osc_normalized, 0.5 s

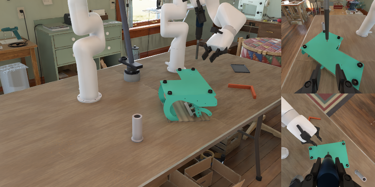R 452 24 431, 25 26 -93, 73 -69 0, 34. L 449 127 232, 1 -82 -58, -100 -1 0, 36. Camera 1173 -911 616, -69 58 -43, 64 77 0

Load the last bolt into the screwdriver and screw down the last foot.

[-0.262, -0.520, -0.170, 0.000, 0.000, 0.000, 0.56, -0.102, 0.595, 0.178, 0.170, 0.000, 0.001, 0.11]
